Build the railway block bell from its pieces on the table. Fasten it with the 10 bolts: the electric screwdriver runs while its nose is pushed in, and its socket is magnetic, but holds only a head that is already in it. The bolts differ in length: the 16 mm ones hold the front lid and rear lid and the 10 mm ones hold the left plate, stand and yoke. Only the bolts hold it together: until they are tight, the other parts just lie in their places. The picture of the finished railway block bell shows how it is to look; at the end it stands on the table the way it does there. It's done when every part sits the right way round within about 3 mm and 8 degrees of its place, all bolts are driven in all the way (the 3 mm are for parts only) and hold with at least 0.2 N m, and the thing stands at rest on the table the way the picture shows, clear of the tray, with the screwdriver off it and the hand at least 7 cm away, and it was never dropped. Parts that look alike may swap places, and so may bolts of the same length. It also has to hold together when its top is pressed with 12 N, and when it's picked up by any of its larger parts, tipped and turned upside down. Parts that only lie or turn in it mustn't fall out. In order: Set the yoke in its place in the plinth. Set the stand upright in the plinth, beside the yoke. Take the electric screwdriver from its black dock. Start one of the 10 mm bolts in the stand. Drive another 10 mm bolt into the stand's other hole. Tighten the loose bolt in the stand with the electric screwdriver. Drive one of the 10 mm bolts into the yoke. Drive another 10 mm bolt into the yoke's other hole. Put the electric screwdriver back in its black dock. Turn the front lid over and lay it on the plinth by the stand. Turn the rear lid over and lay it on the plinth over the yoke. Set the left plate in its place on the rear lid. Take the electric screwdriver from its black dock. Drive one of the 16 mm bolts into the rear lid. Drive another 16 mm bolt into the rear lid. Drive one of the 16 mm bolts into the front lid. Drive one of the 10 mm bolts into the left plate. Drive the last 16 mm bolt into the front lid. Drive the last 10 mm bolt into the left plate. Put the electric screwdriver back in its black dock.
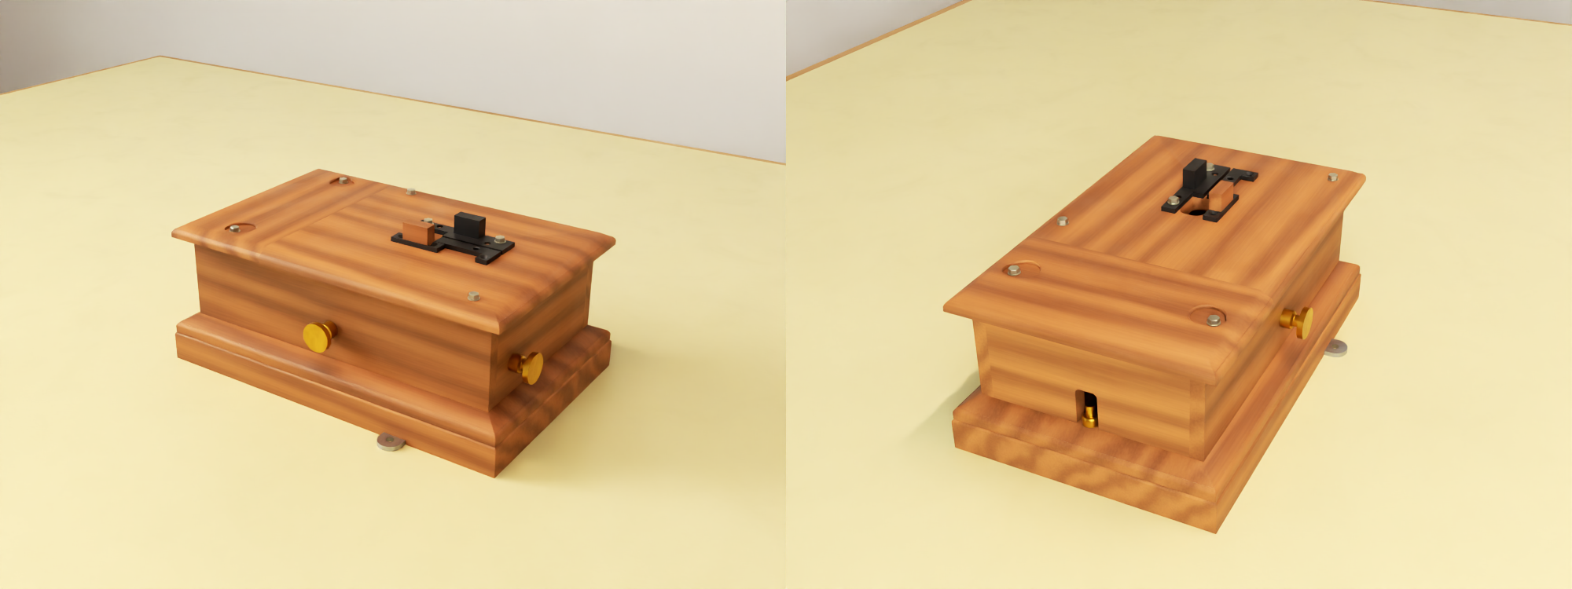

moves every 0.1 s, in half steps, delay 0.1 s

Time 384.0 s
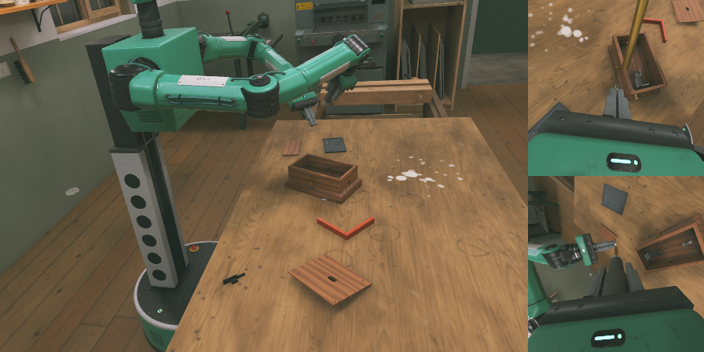C529 R546621598472579555537562431036e486589513 L532659624532574441412500453002e475599739

R495502503
R496500501
hold
hold
L496498498
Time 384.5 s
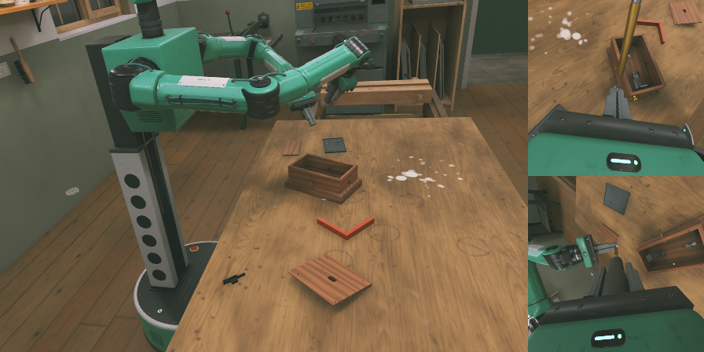C529 R546622599472578556537563431036e486591514 L532659624532574441412500453002e475600739

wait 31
R494502499
R491510501
R488514504
R489514505
